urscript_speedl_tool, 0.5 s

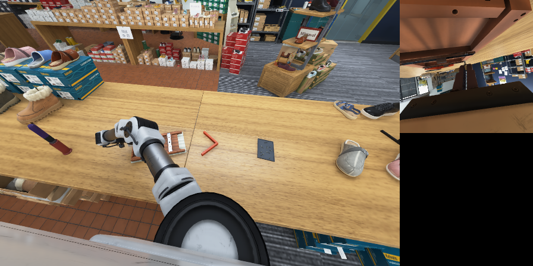R -315 635 512, 74 49 47, -54 1 84, 5. Base. Head 9 50. Camera 700, 0 77 64, 100 0 0

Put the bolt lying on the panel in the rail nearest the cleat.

speedl(in_tool([0.023, 0.006, 0.002, 0.01, -0.17, -0.03]), a=5)
rq_move(255)
set_base([0.000, 0.000, 0.000])
set_head([0.00, 0.00])
